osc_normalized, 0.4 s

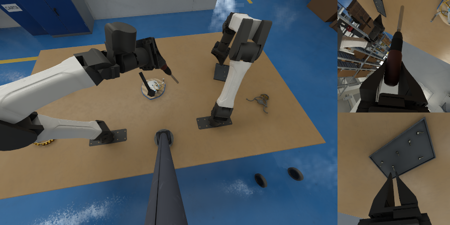R 440 -461 43, 0 0 -100, -71 70 0, 11. L 278 -33 259, 64 -66 -39, 50 75 -44, 35. Camera -103 -9 621, 38 -6 -92, -15 -99 0

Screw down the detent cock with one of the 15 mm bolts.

[-0.001, 0.000, -0.017, 0.000, 0.000, 0.005, 0.71, -0.010, -0.005, -0.003, 0.000, 0.000, -0.006, 0.35]
